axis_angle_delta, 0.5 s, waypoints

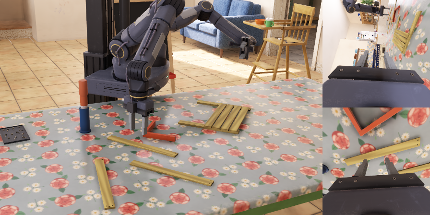R 273 -552 831, 0 0 -100, 93 -36 0, 52. L 522 225 981, 0 -100 0, -1 0 -100, 46. Base. Camera 802 -1833 1446, -30 88 -36, 94 33 2

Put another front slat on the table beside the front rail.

right position: 3.8 -0.5 -0.1; rotation: -0.01 0.00 -1.00 41.5
left position: 0.0 0.0 0.0; rotation: 0.13 0.24 0.96 0.6
base: 0.0 0.0 0.0
